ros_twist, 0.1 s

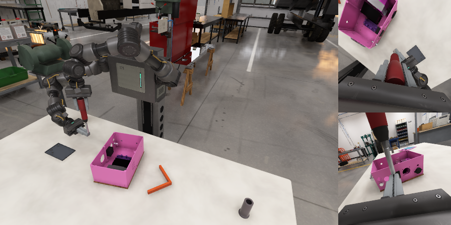R 501 -56 148, 0 99 -16, 100 0 0, 2. L 500 -46 321, 1 0 -100, 60 -80 0, 35. Base. Camera 1080 709 838, -78 -35 -53, -43 90 4

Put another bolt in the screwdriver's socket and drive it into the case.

right_twist: {linear: {x: 0.000, y: 0.000, z: 0.000}, angular: {x: 0.00, y: 0.00, z: 0.00}}
right_gripper: {position: 0.000}
left_twist: {linear: {x: 0.006, y: 0.008, z: 0.000}, angular: {x: -0.01, y: -0.02, z: -1.04}}
left_gripper: {position: 0.022}
cmd_vel: {linear: {x: 0.000, y: 0.000}, angular: {z: 0.00}}
